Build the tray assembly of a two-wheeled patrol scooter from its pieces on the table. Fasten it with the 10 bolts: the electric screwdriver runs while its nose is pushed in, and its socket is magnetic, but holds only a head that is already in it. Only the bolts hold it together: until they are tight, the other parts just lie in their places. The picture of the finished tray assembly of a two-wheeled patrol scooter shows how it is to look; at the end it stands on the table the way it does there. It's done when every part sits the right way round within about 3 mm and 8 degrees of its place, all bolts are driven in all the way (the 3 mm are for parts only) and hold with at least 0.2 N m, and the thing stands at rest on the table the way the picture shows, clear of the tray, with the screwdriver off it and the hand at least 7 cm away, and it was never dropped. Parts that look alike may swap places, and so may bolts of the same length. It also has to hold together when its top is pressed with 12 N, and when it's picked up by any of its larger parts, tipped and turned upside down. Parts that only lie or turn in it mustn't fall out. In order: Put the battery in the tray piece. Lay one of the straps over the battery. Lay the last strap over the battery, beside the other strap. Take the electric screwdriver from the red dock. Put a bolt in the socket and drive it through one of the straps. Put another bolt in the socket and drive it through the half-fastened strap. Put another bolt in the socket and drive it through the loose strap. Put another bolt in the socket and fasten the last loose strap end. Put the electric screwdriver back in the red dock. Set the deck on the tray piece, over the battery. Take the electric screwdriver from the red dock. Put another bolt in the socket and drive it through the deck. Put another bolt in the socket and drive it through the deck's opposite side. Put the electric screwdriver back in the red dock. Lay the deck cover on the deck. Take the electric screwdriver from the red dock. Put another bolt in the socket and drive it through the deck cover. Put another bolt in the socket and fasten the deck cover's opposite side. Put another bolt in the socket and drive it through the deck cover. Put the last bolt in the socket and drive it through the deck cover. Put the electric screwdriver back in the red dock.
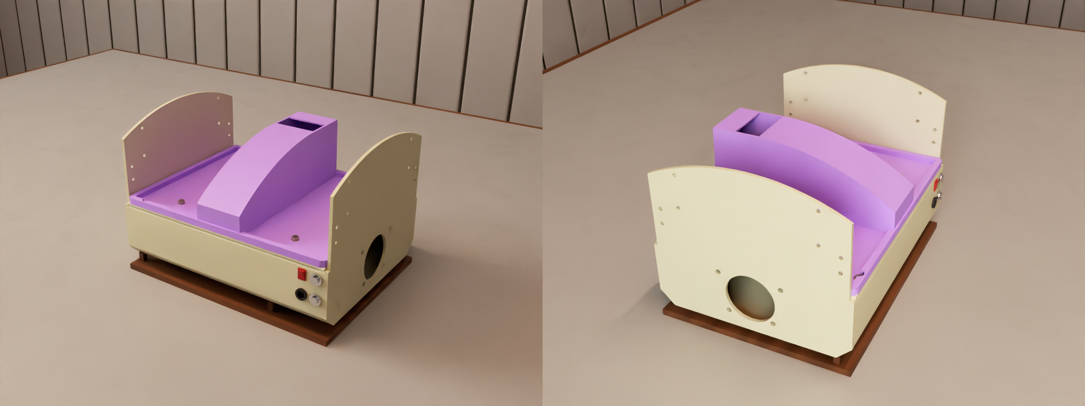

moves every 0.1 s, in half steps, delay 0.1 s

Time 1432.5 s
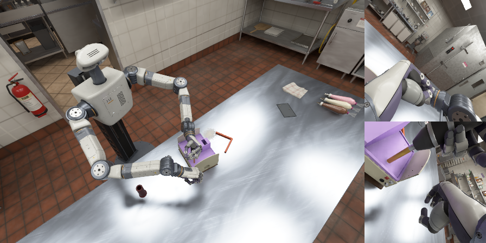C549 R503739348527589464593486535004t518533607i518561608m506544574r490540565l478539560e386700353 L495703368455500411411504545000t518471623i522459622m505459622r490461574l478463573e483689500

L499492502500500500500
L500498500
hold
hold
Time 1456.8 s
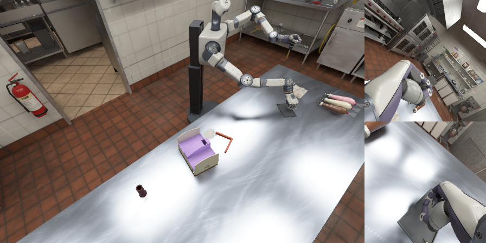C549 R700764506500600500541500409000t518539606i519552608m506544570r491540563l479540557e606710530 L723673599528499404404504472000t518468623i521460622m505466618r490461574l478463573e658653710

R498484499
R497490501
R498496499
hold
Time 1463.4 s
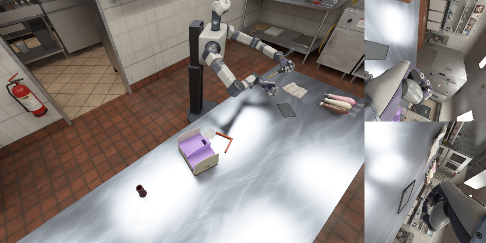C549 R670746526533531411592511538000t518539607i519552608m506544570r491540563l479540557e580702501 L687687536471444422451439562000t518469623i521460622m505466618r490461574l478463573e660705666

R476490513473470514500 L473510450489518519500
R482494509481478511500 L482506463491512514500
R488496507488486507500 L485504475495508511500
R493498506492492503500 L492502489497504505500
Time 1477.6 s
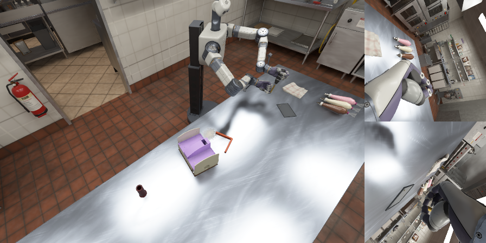C549 R664743530552516416577532555000t518539607i520552608m506544570r491540563l479540557e576696496 L680698525523484404405474482000t518468623i521460622m505466618r490461574l478463572e660674639

hold
L500496500
L499494502
L499492502
L500492500
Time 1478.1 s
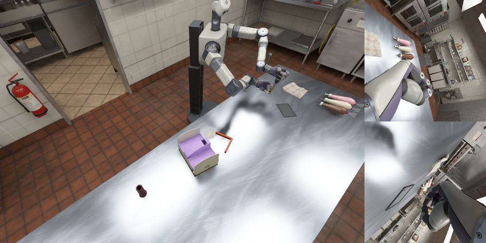C549 R664743530552516416577532555000t518539607i520552608m506544570r491540563l479540557e576696496 L680698525523484404405474482000t518468623i521460622m505466618r490461574l478463572e660674639

L502492501
L502492501
L501490503
L501490503
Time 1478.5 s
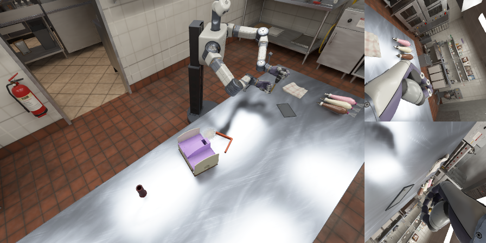C549 R664743530552516416577532555000t518539607i520552608m506544570r491540563l479540557e576696496 L680696525523484404405474482000t518468623i521460622m505466618r490461574l478463572e660673639

L501490503
L501492503
hold
hold
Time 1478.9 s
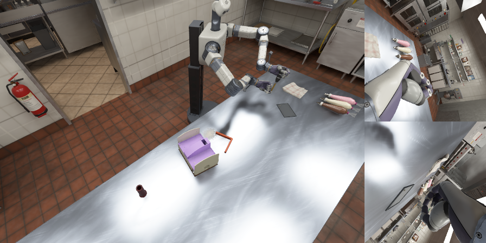C549 R664743530552516416577532555000t518539607i520552608m506544570r491540563l479540557e576696496 L680695525523484404405474482000t518468623i521460622m505466618r490461574l478463572e660672640

L500498500
hold
hold
hold
hold
hold
Rt500501499
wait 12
Ri500498499
hold
hold
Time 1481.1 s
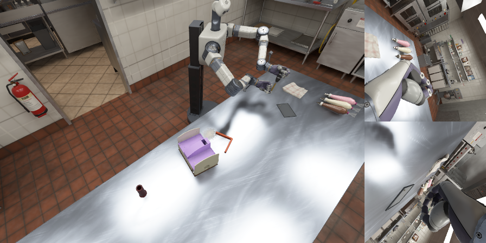C549 R664743530552516416577532555000t518539606i519551608m506544570r491540563l479540557e576696496 L680695525523484404405474482000t518468623i521460622m505466618r490461574l478463572e660672640

hold
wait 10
Ri500498498
hold
L500498500
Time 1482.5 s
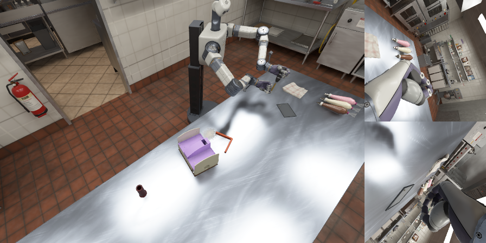C549 R664743530552516416577532555000t518539606i519551608m506544570r491540563l479540557e576696496 L680695525523484404405474482000t518468623i521460622m505466618r490461574l478463572e660672640

L502496501
L501492503
L500492504
L501494503
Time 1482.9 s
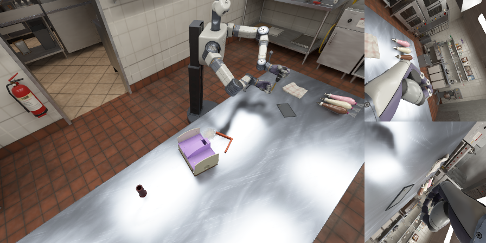C549 R664743530552516416577532555000t518539606i519551608m506544570r491540563l479540557e576696496 L681694526523484404405474482000t518468623i521460622m505466618r490461574l478463572e660672640

hold
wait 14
L499498502
hold
hold
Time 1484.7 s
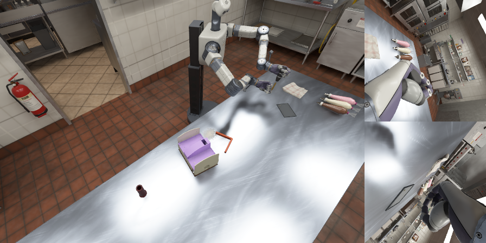C549 R664743530552516416577532555000t518539606i519551608m506544570r491540563l479540557e576696496 L681693526523484404405474482000t518468623i521460622m505466618r490461574l478463572e660671641

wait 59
R502500501501498498500 L500496500
R505500503504494497500 L503494504
R511500505506488496500 L505488504
R515496509507484494500 L505482504499502502500
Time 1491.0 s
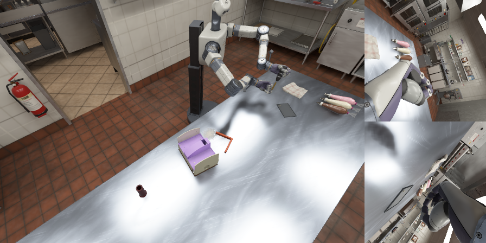C549 R665743530555517418576530558000t518539606i519551608m506544570r491540563l479540557e575696495 L681693526523484404405474481000t518468623i521460622m505466618r490461574l478463572e661671641

R521494512511478492500 L505480503495508506500
R527496513514474489500 L507482503490512511500
R532498513515470487500 L510486502485518517500
R532500513515470487500 L509492500479526521500
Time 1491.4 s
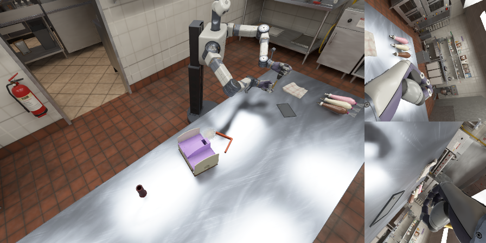C549 R671743534569519430567520572000t518539606i519551608m506544570r491540563l479540557e572695494 L682689527518480404406467490000t518468623i521460622m505466618r490461574l478463572e662670645

R530500512514470489500 L509496500476530524500
R525500512514470489500 L507502499475530526500
R521500508511474490500e486510498 L505500498477528525500
R517502506511480492500 L504500497482524520500
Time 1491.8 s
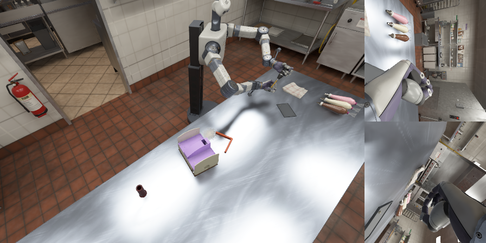C549 R678743537584519449551506586000t518539606i519551608m506544570r491540563l479540557e567696493 L684688527503463407414452516000t518468623i521460622m505466618r490461574l478463572e664677652

R515500505507486494500 L504500497487516514500
R510500502504490495500 L503500499491512509500
hold
L500500500
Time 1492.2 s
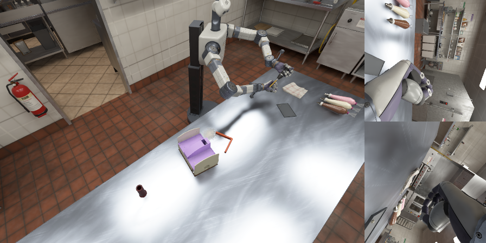C549 R681743538589517458542500591000t518539606i519551608m506544570r491540563l479540557e566699493 L684688526496455411422446531000t518468623i521460622m505466618r490461574l478463572e664684655

hold
hold
R502500501
hold
hold
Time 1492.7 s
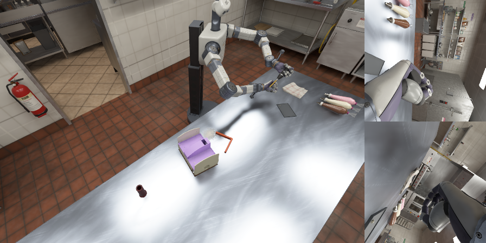C549 R681743538589517458542500591000t518539606i519551608m506544570r491540563l479540557e566699493 L684688526496455411422446531000t518468623i521460622m505466618r490461574l478463572e664685655

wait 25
L501494498504500495500t505481493i494515491
L503488495508500488500
L504480491509502480500t505482493
L505478489514502471500t504483494
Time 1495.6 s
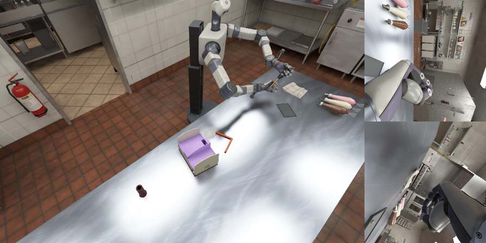C549 R681743538589517458542500591000t518539606i519551608m506544570r491540563l479540557e566699493 L684687526494457410419449530000t518468623i522459622m505466618r490461574l478463572e664683655

L501480489519502460500
L493486488524504454500
L483498490526504450500
L477510493523502451500
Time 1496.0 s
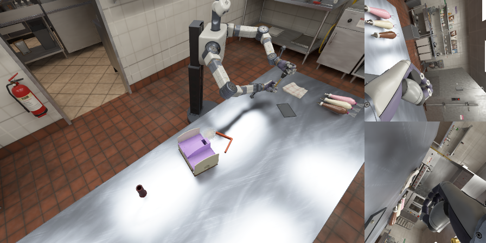C549 R681743538589517458542500591000t518539606i519551608m506544570r491540563l479540557e566699493 L684684523482472406408470527000t518468622i521459622m505466618r490461574l478463572e665674653

L474526494520502458500
L476532495516502466500
L481534498513502477500
L487530500509502486500
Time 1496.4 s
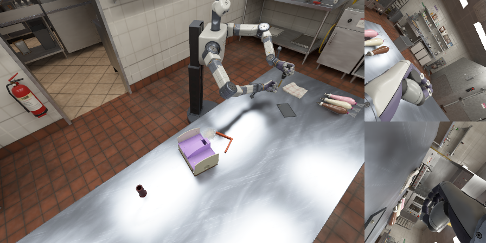C549 R681743538589517458542500591000t518539606i519551608m506544570r491540563l479540557e566699493 L678689521474494404403497526000t518468623i521459622m505466618r490461574l478463572e664669651

L493524501504500491500i494516490
L497518501
L499510502
R498498499 L499504502502500501500
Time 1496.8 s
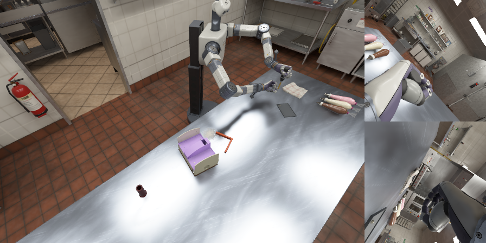C549 R681743538589517458542500591000t518539606i519551608m506544570r491540563l479540557e566699493 L676696522474499403404503526000t518468623i521459622m505466618r490461574l478463572e664671650

hold
hold
hold
hold
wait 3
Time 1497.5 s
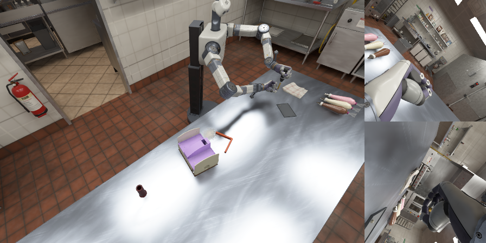C549 R681743538589517458542500591000t518539606i519551608m506544570r491540563l479540557e566699493 L676696522474499403404503526000t518468623i521459622m505466618r490461574l478463572e664671650

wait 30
Li494516489
hold
hold
hold
hold
hold
hold
hold
hold
hold
L500500500
L500502500
L500504500
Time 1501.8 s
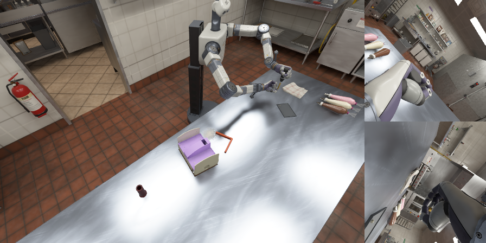C549 R681743538589517458542500591000t518539606i519551608m506544570r491540563l479540557e566699493 L677696522474499403404503526000t518468623i521459622m505466618r490461574l478463572e664671650

L499504502
L497502501
hold
L498500499
hold
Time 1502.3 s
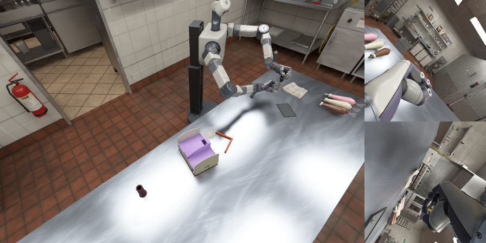C549 R681743538589517458542500591000t518539606i519551608m506544570r491540563l479540557e566699493 L676697522474499403404503526000t518468623i521459622m505466618r490461574l478463572e664672650

L500500500
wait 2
L500500500
L502502501
hold
L500500500
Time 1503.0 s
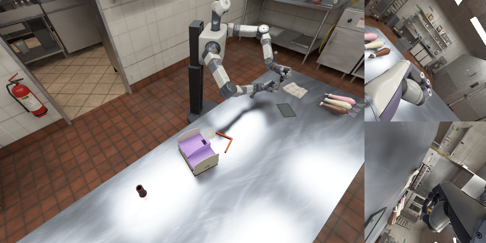C549 R681743538589517458542500591000t518539606i519551608m506544570r491540563l479540557e566699493 L676698522474499403404503526000t518468623i521459622m505466618r490461574l478463572e664673650

L499500502
L499502502
hold
hold
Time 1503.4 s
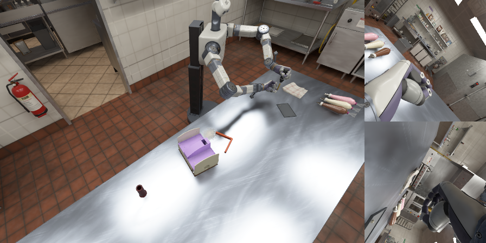C549 R681743538589517459542500591000t518539606i519552608m506544570r491540563l479540557e566699493 L676698522474499403404503526000t518468623i521459622m505466618r490461574l478463572e664673650

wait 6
L500498500
L499496502
L499494502
L500492500
hold
